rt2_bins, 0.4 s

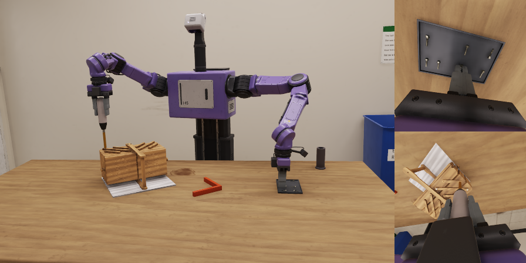R 599 -241 1082, 0 0 -100, 26 -97 0, 35. L 428 506 775, 1 -1 -100, 96 29 0, 2. Base. Camera 1859 765 1324, -89 -39 -21, -40 92 -4

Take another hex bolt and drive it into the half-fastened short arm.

0 128 128 123 128 128 128 251 128 128 128 128 128 128 255 128 128 128
